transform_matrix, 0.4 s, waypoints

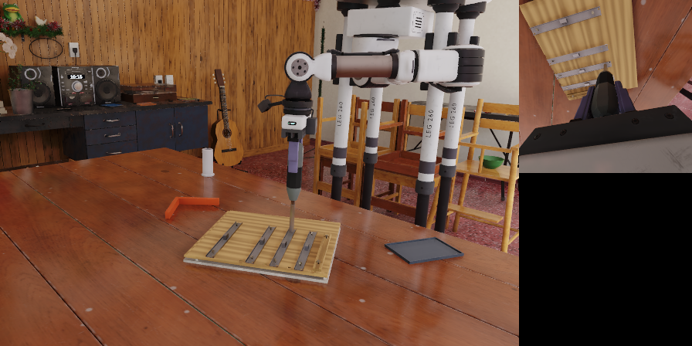R 682 21 190, 0 0 -100, -92 -39 0, 34. Base. Camera 1497 557 439, -76 -60 -27, -62 78 2
matrix: 0.390 -0.921 0.004 0.682 -0.921 -0.390 -0.004 0.021 0.005 -0.003 -1.000 0.190; gripper: 0.034
base: 0.000 0.000 0.000

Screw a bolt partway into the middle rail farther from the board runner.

matrix: 0.390 -0.921 0.002 0.682 -0.921 -0.390 0.004 0.022 -0.003 -0.004 -1.000 0.188; gripper: 0.000
